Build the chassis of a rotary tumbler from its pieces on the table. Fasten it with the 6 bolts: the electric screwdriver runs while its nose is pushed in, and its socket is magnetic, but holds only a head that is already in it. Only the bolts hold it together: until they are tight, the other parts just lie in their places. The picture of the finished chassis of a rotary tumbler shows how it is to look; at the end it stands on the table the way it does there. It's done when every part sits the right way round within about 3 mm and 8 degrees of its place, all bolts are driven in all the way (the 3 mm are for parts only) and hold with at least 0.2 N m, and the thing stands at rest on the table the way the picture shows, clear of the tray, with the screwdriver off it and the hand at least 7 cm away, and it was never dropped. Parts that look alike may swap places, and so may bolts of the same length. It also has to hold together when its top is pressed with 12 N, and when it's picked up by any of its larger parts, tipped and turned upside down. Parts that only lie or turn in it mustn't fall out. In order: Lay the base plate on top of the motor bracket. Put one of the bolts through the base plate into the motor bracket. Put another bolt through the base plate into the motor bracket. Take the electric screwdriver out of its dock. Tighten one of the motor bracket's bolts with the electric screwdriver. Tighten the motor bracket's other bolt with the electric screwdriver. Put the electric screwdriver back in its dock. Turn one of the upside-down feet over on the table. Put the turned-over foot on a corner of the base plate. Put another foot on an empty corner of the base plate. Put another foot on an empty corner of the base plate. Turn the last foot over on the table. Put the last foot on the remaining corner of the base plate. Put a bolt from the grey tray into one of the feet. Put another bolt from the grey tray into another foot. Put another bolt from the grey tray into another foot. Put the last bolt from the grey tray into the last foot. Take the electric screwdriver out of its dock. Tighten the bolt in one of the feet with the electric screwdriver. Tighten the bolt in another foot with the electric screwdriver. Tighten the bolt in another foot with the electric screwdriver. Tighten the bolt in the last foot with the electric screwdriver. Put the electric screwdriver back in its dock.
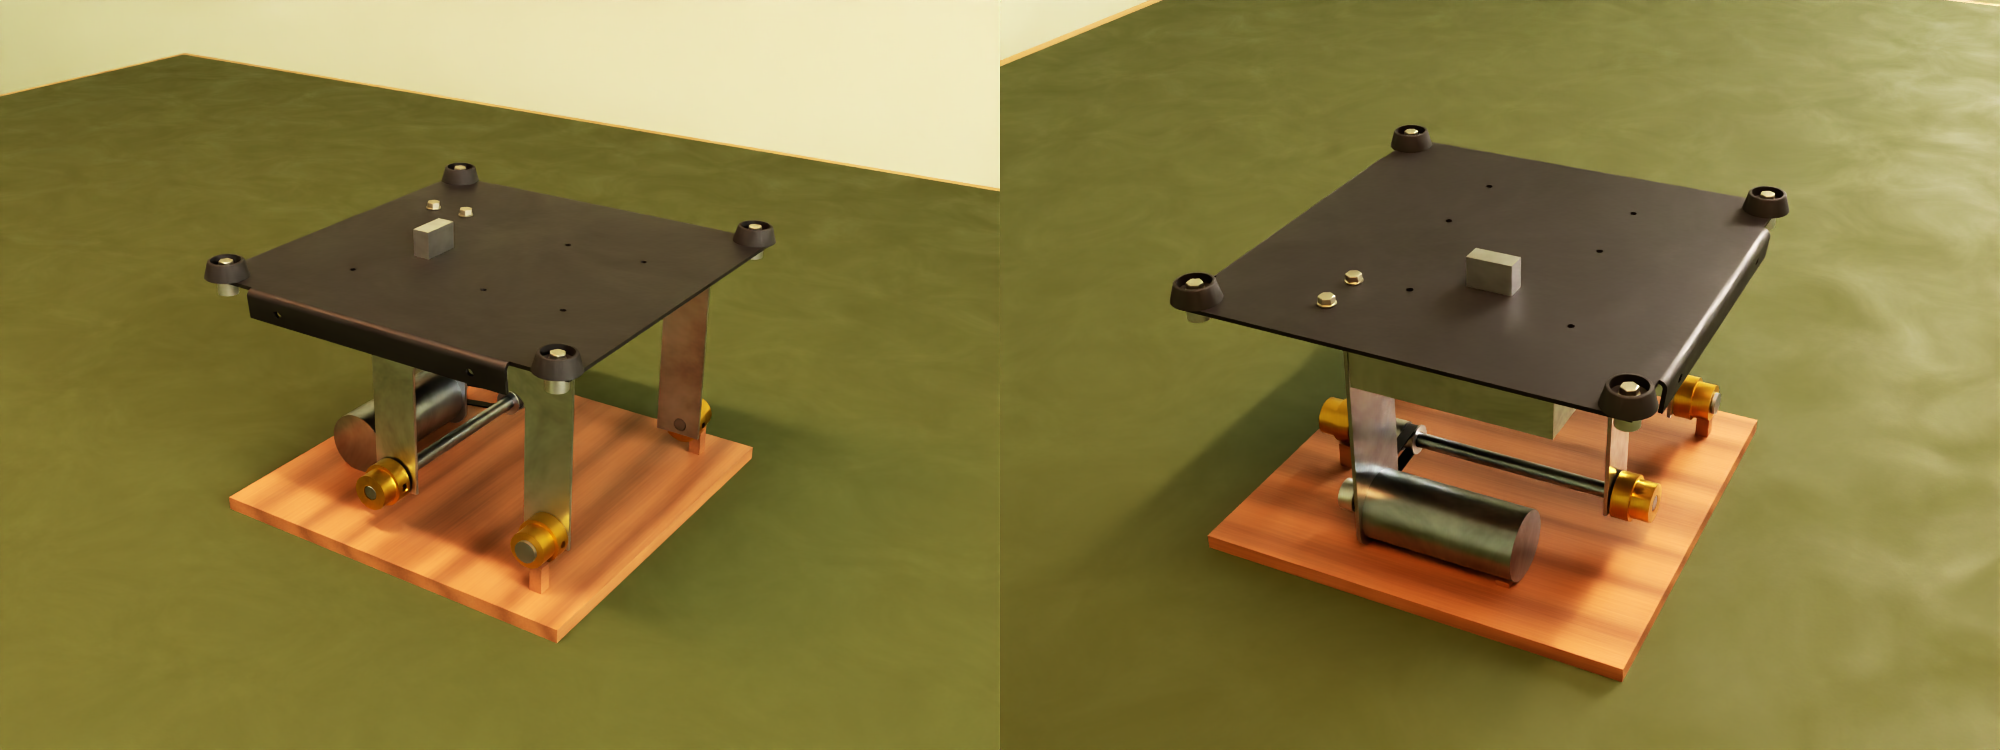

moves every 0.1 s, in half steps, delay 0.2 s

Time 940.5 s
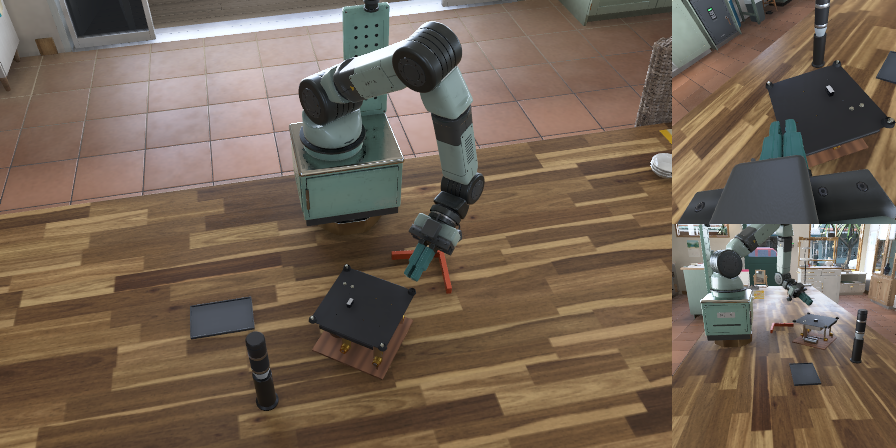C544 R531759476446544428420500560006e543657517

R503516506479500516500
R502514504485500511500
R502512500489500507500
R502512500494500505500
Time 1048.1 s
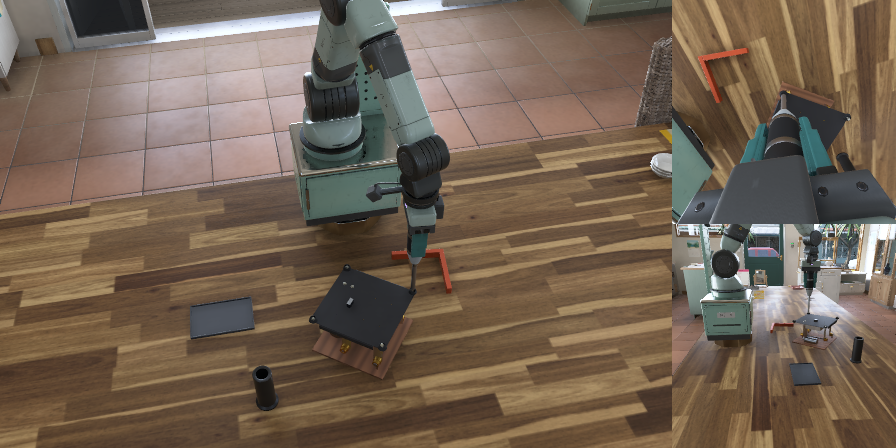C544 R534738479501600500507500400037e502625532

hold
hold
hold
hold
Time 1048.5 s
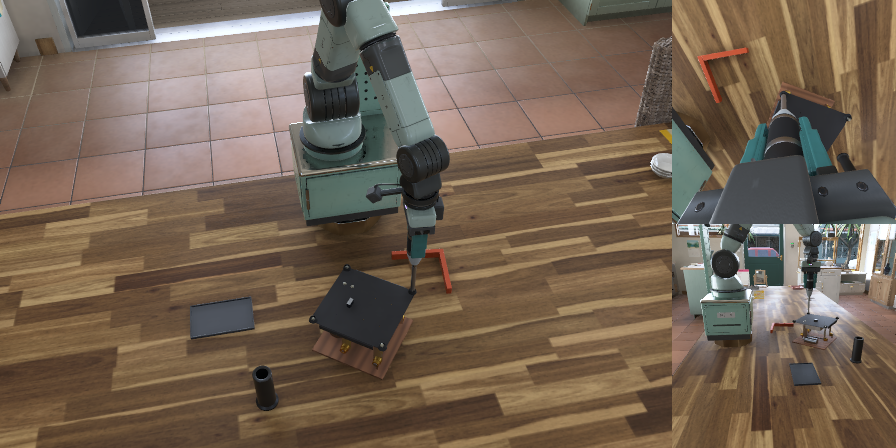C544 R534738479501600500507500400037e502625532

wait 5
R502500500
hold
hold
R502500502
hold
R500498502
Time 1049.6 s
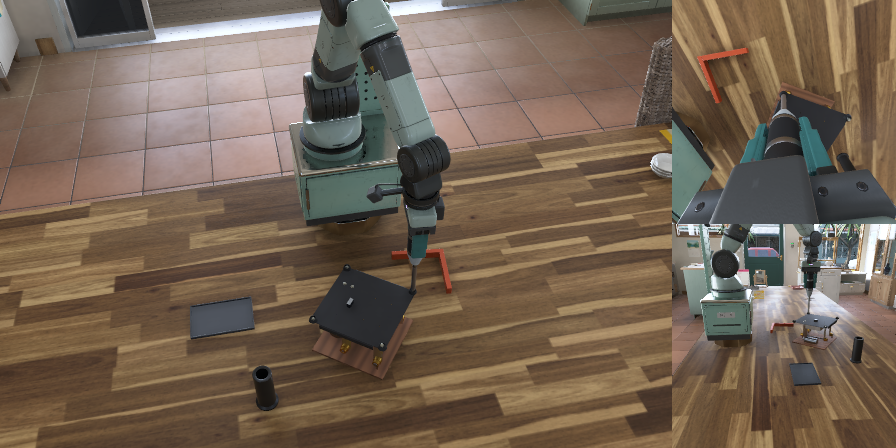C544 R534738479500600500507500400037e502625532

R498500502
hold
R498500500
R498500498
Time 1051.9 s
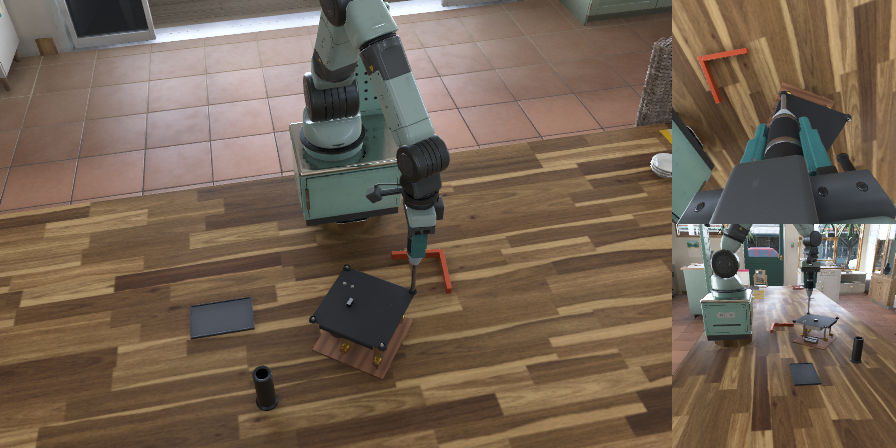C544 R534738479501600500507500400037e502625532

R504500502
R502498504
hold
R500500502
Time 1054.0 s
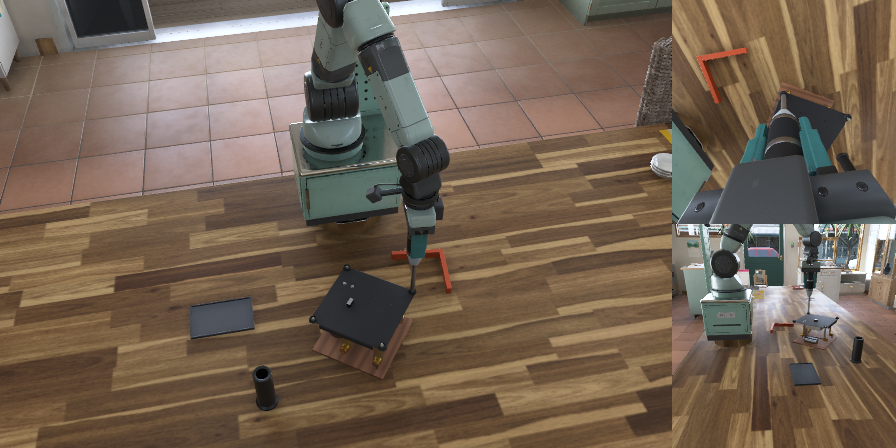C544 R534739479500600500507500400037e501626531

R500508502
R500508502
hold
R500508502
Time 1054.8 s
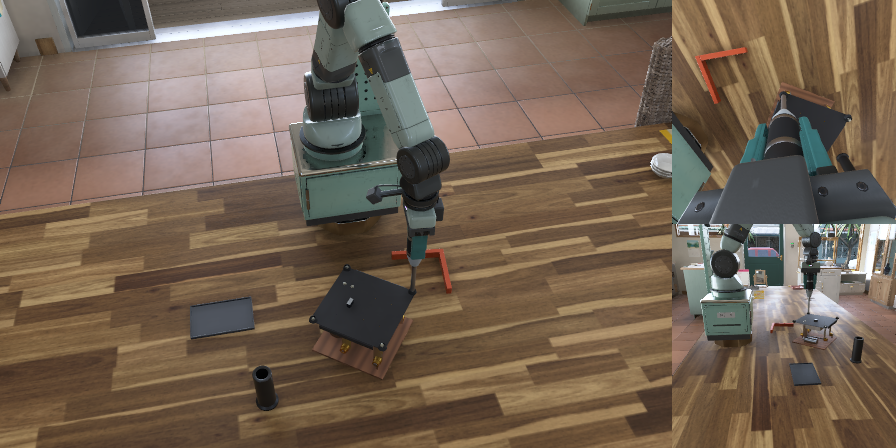C544 R534740480500600500507500400037e501626531

hold
hold
hold
hold
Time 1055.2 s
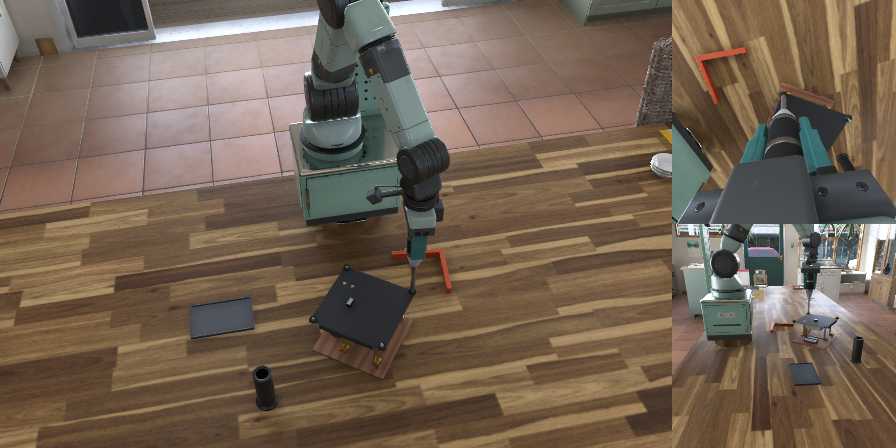C544 R534740479500600500507500400037e501626531

hold
hold
hold
hold
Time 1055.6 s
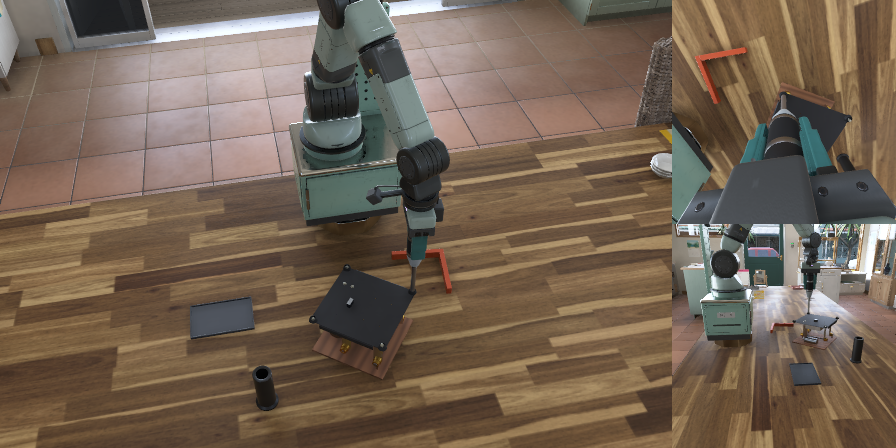C544 R534740479500600500507500400037e501626531

hold
hold
R500508502
hold
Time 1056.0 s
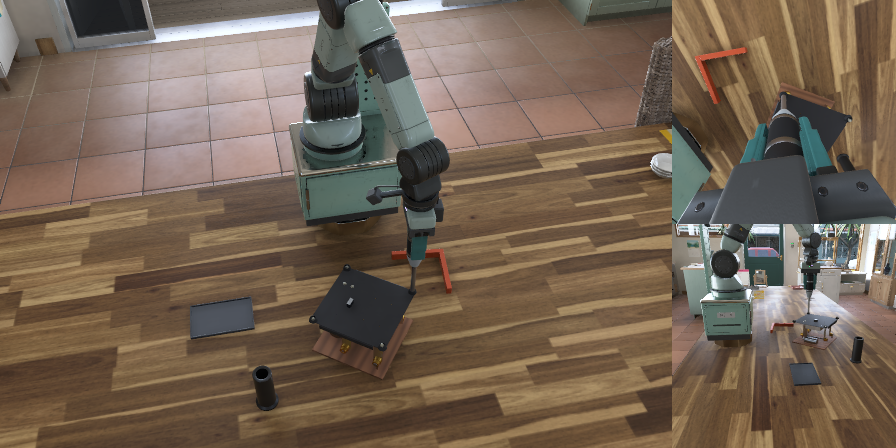C544 R534740480500600500507500400037e501626531

R500510502
hold
hold
hold
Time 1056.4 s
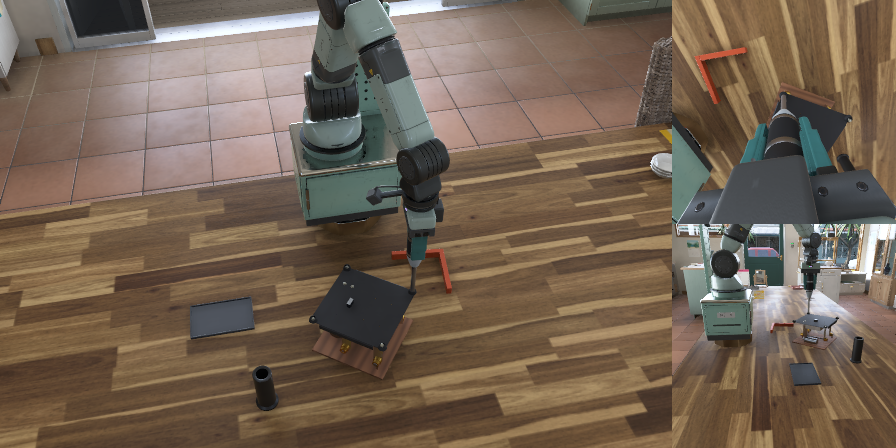C544 R534740479500600500507500400037e501626530

R500510502
hold
hold
R500510502
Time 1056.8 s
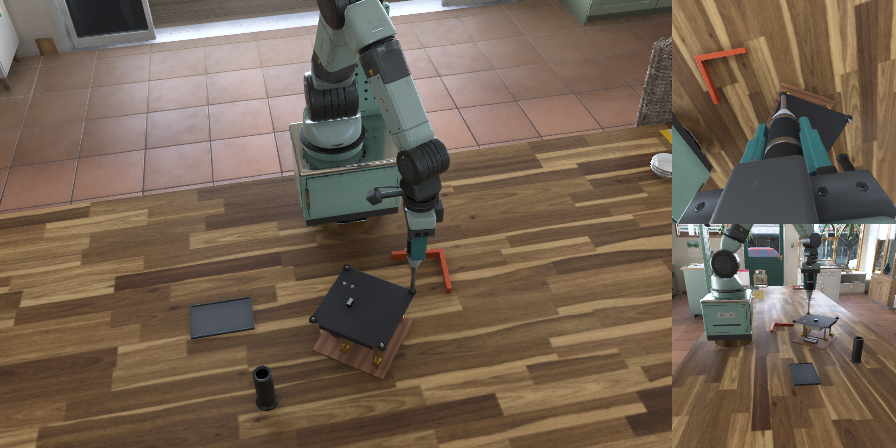C544 R534740479500600500507500400037e501626530

hold
hold
R500510502
hold
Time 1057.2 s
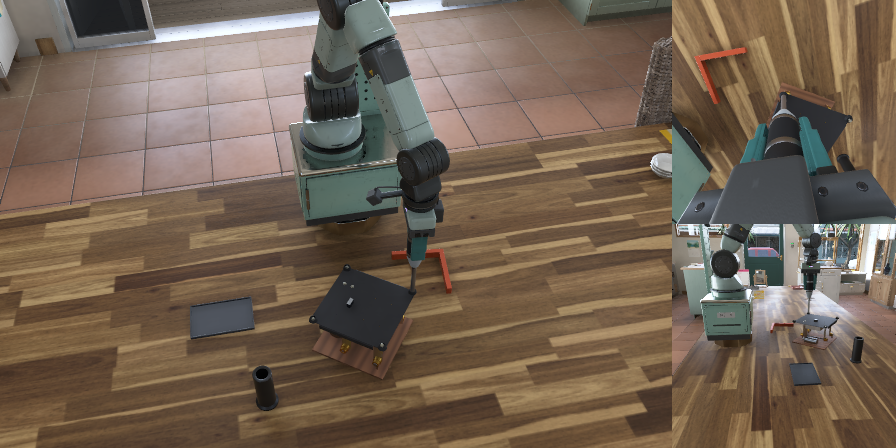C544 R534740479500600500507500400037e501626530

hold
R500510502
hold
hold
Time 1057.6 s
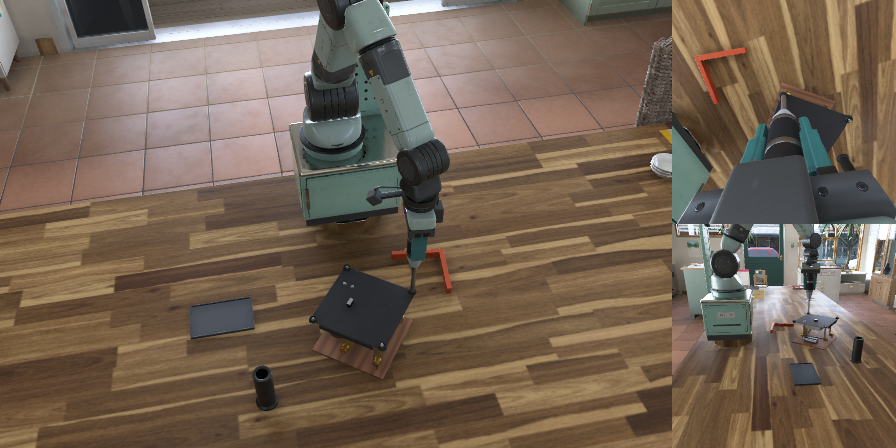C544 R534740479500600500507500400037e501626530

R500510502
hold
hold
hold
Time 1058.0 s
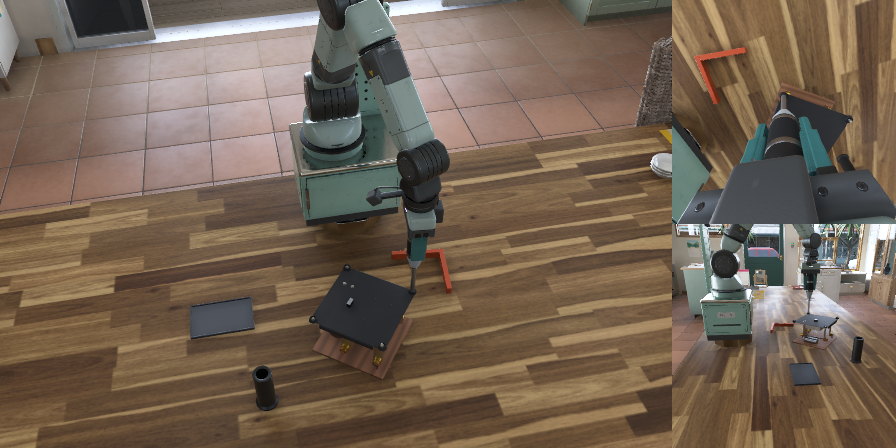C544 R534741479500600500507500400037e501626530

R500512502
hold
R500510502
hold
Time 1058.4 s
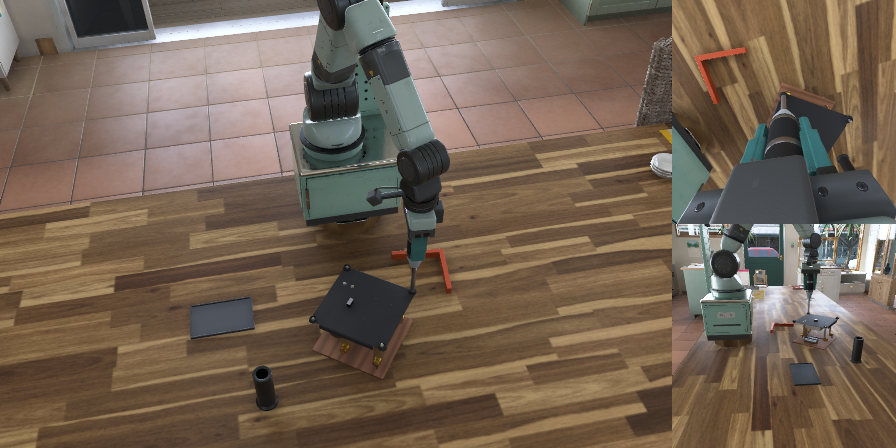C544 R534741479500600500507500400037e501626530

hold
hold
hold
Re491506489
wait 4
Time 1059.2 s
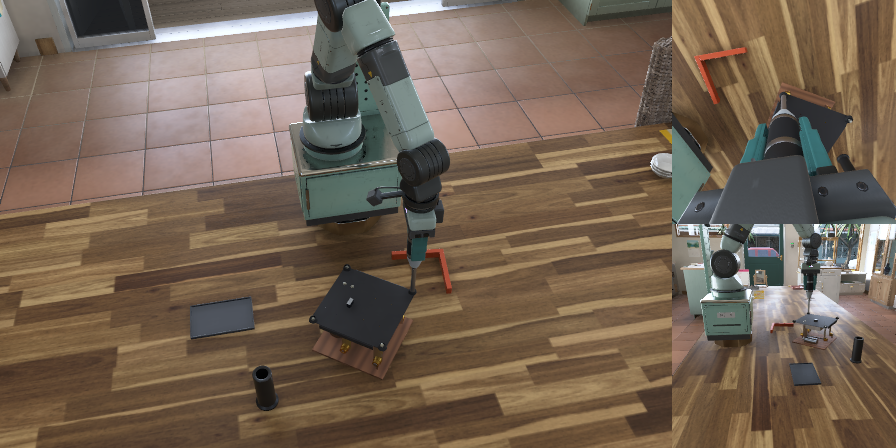C544 R534741479500600500507500400037e500626529

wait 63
R500502502
R500486502
R495472492500504500500
R486460473500510500500
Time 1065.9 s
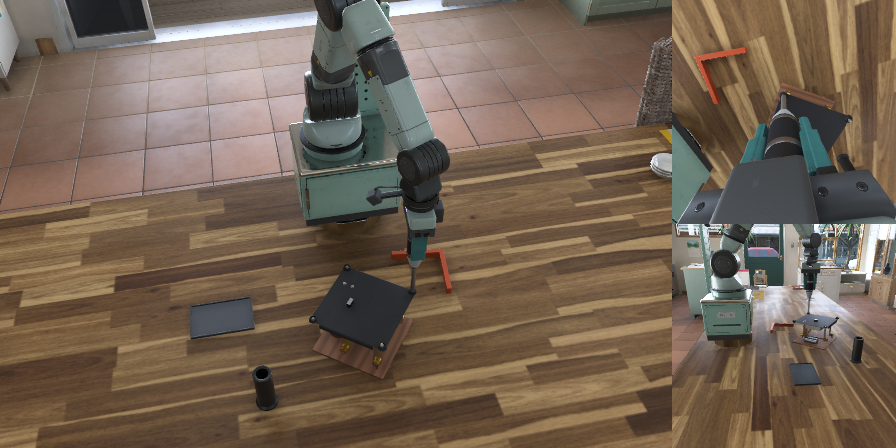C544 R534739480500600500507500400037e500626530

R472460446500518500500
R460472420500526500500
R455484410500530500500
R453488408500532500500
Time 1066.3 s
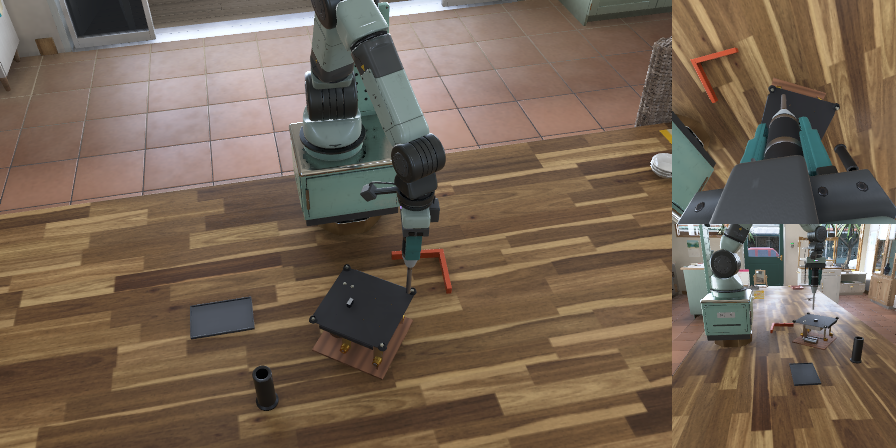C544 R528732469500600500494500400037e498627528

R457488414500530500500
R459490416500528500500
R467496433498522500500
R478502456498516500500
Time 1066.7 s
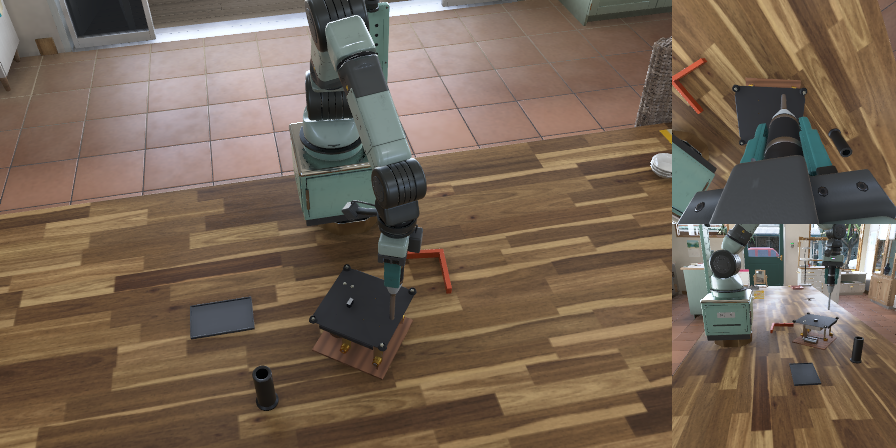C544 R518730449500600501472501404037e495634518

R488502477
R497500492500502500500
hold
hold
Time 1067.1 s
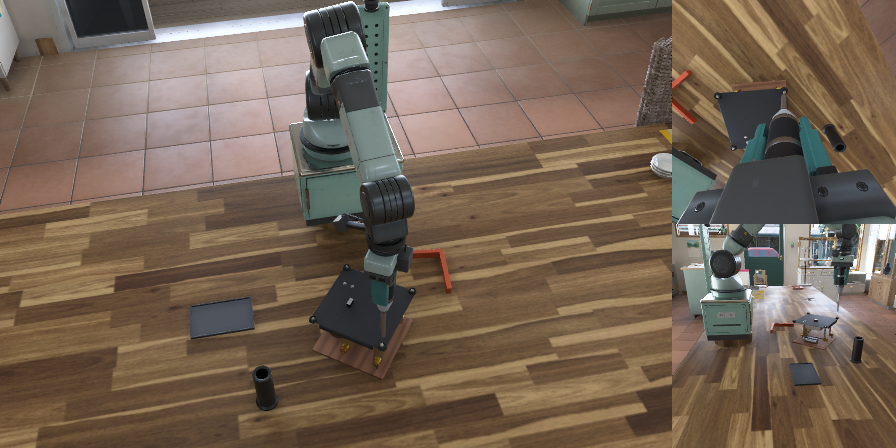C544 R515731443501600500465501406037e495637514

R500496500
hold
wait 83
R500500500498504500500
R500504500498512500500
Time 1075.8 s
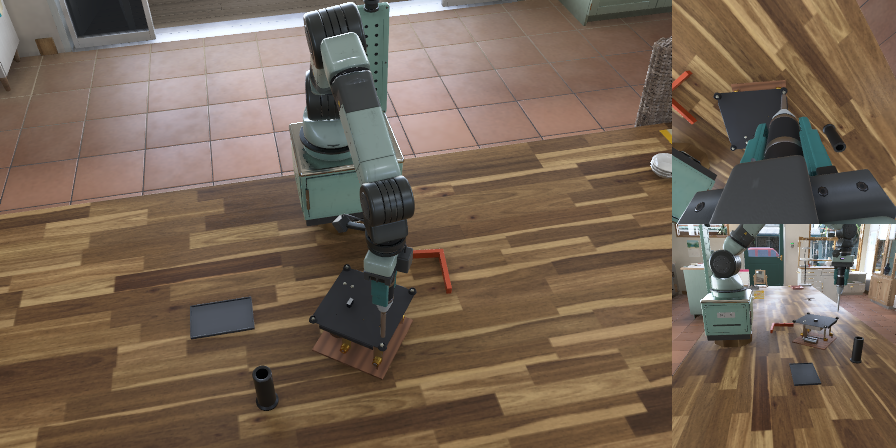C544 R515731443501600500465501406037e495637514

R500506500500520500500
R500508502500524500500
R500510502500522500500
R500508500500518500500
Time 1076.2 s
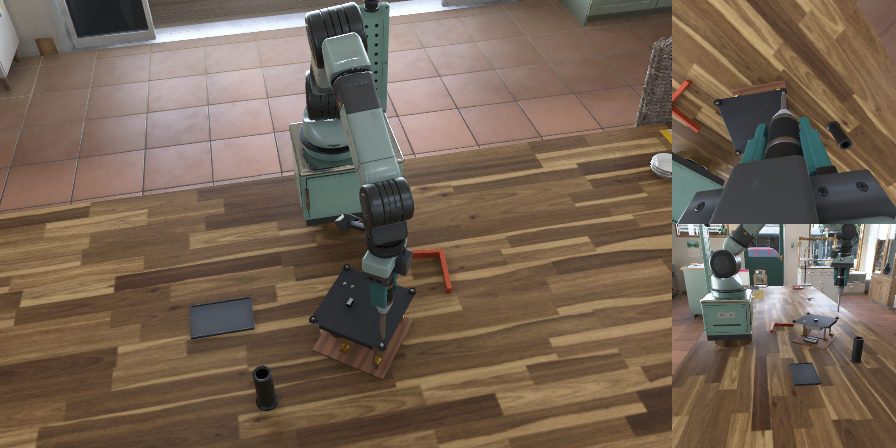C544 R515732443501600499453500412037e496637514

R500508500500514500500
R500510500500510500500
R500512502500506500500
R500510500
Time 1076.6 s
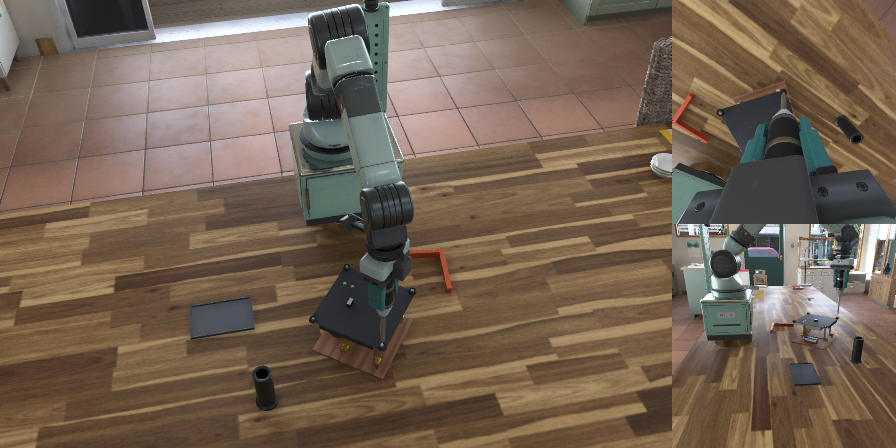C544 R515735443501600499443500418037e497638513

R498508500
R498506500
hold
R500502500
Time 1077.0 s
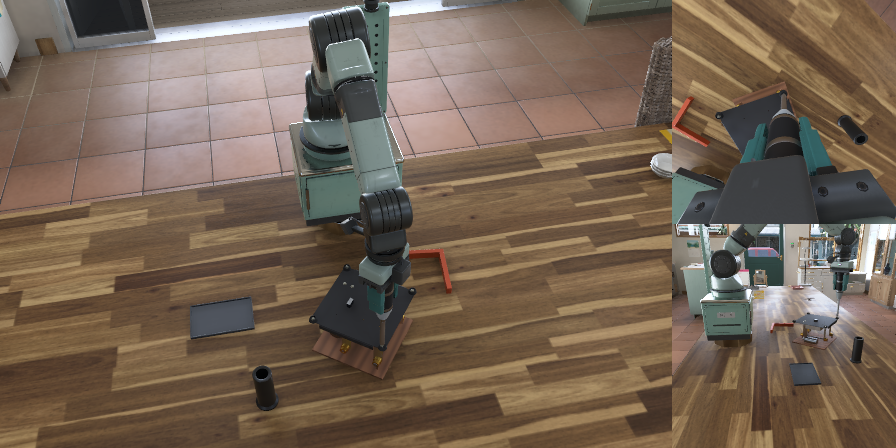C544 R515737443501600499442500418037e497638512

R500502500
R502502500
hold
hold
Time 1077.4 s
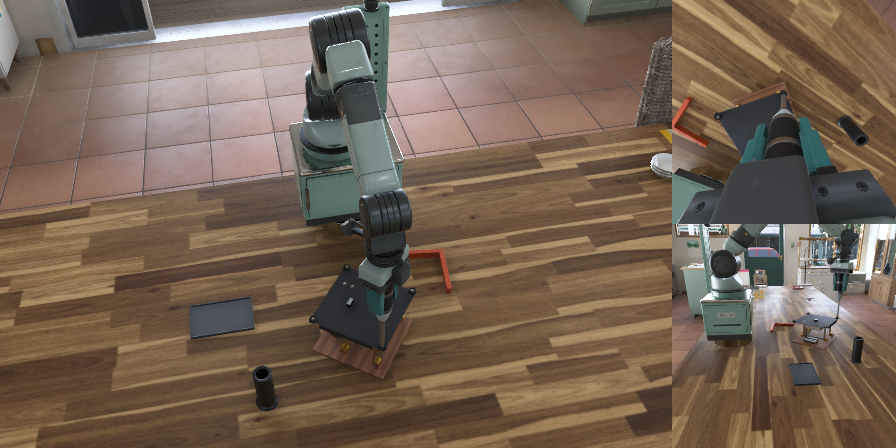C544 R515738443501600499442500418037e497639512

hold
hold
hold
hold
hold
hold
hold
R500500500
hold
R500500500
hold
hold
R500500500
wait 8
R500504500
R500508500
R500508500
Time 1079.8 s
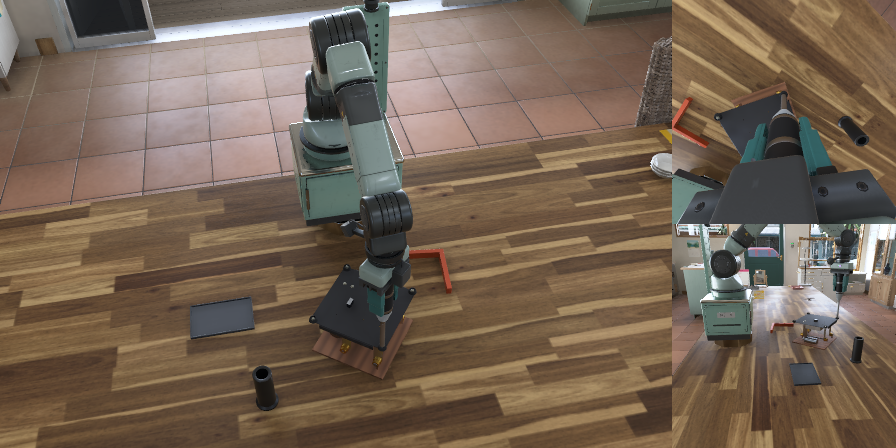C544 R515739443501600499442500418037e497639512

R500508500
R500510500
hold
R500508500
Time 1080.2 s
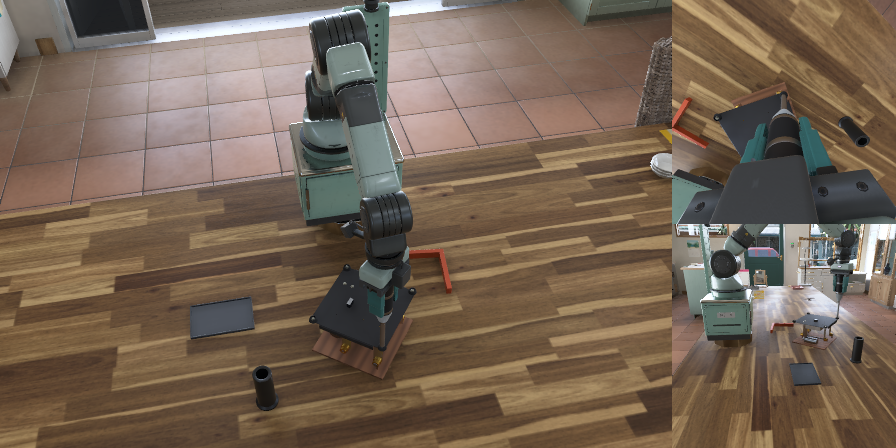C544 R515739443501600499442500418037e497639511

R500510500
hold
R500510500
hold
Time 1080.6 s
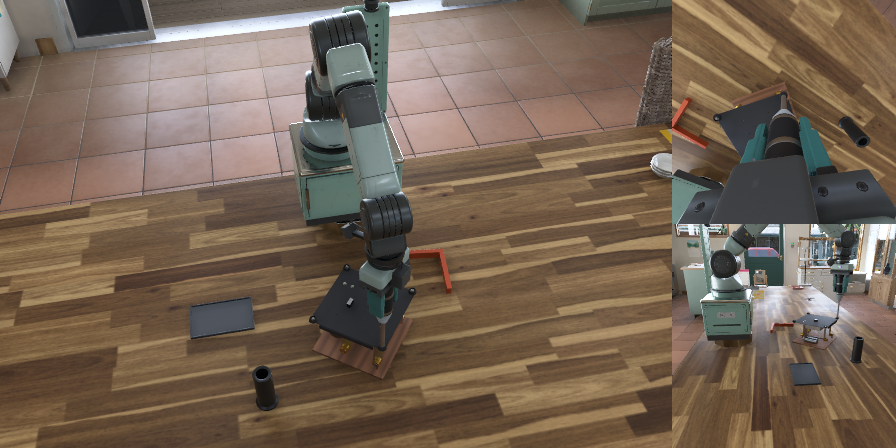C544 R515740443501600500442500418037e497639511

R500510500
hold
hold
hold
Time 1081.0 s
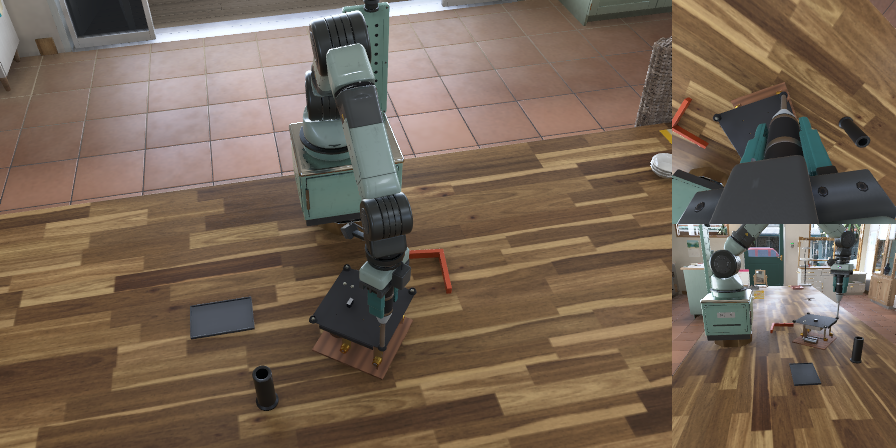C544 R515740443501600500442500418037e497639511

hold
hold
hold
hold
